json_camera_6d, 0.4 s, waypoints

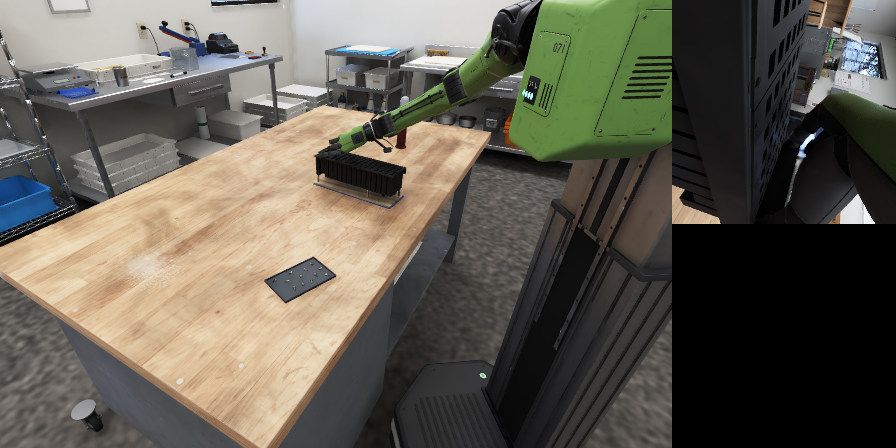R -20 -257 1304, -74 8 67, -58 43 -69, 49, tips 16 4 124, 16 91 125, 6 45 65, -10 42 57. Base. Camera 606, 0 -84 -54
{"arm": {"position": [-0.020, -0.257, 1.304], "rotation": [0.347, 0.897, 0.273, -0.581, 0.434, -0.688], "gripper": 0.049, "thumb": [0.016, 0.004, 0.124], "index": [0.016, 0.091, 0.125], "middle": [0.006, 0.045, 0.065], "ring": [-0.010, 0.042, 0.057]}, "base": [0.000, 0.000, 0.000]}

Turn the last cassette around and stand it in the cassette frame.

{"arm": {"position": [-0.016, -0.255, 1.302], "rotation": [0.393, 0.890, 0.233, -0.577, 0.436, -0.691], "gripper": 0.061, "thumb": [0.015, -0.005, 0.124], "index": [0.015, 0.099, 0.125], "middle": [0.006, 0.044, 0.072], "ring": [-0.010, 0.040, 0.064]}, "base": [0.000, 0.000, 0.000]}
